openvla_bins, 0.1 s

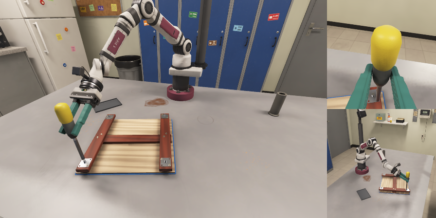R -268 61 434, -17 86 -47, -98 -9 19, 29. Camera 434, -2 -85 -52

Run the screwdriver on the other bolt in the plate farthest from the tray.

128 129 128 128 128 128 0
